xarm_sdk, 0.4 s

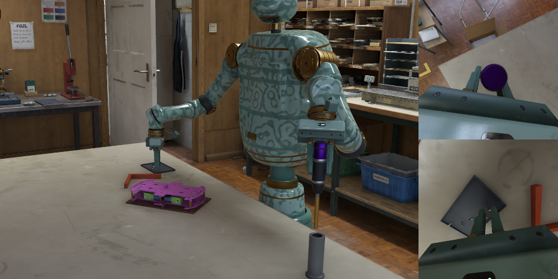R 376 -376 33, 0 0 -100, 52 85 0, 13. L 390 652 279, 35 41 -84, 77 -64 0, 32. Base. Camera 1194 1558 626, -47 -85 -23, -88 48 1
right.set_servo_cartesian([375.9, -376.2, 33.0, -179.9, -0.1, 148.7])
right.set_gripper_position(101)
left.set_servo_cartesian([389.8, 651.7, 279.1, 179.7, -32.8, 50.2])
left.set_gripper_position(246)
base.move(0.0, 0.0, 0.0)

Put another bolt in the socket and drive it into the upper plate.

right.set_servo_cartesian([372.1, -396.7, 35.4, -180.4, -0.2, 123.5])
right.set_gripper_position(86)
left.set_servo_cartesian([391.9, 576.9, 276.3, 177.5, -31.0, 47.1])
left.set_gripper_position(0)
base.move(0.0, 0.1, 0.0)
